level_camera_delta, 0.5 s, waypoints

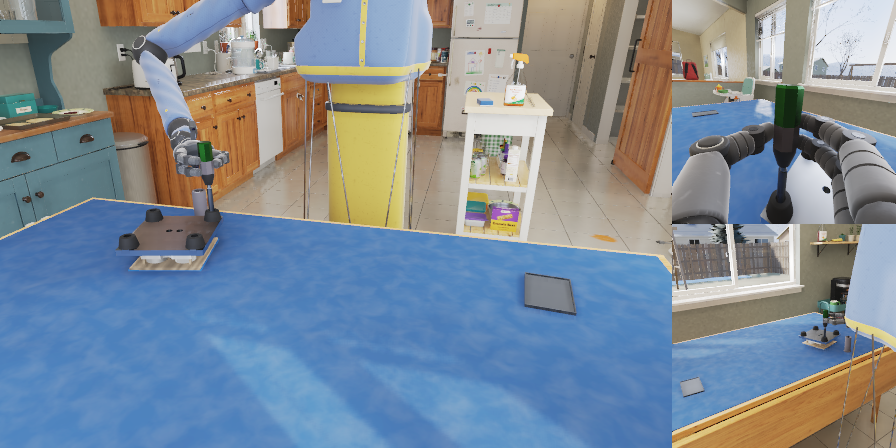R -329 315 1176, 48 1 -88, -88 0 -48, 25, tips 0 -22 174, 15 26 179, -15 25 178. Base. Camera 522, 0 38 93, 100 0 0

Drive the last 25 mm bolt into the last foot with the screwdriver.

R500503500500500500485t500528486i500475491m500475490 B500499500
